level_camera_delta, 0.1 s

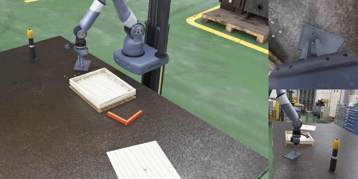R -290 1038 1915, 0 100 2, -57 -1 82, 20. Base. Camera 1062, 3 54 84, 100 -5 0

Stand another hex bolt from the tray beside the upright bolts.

R501492499509481499500 B500500500
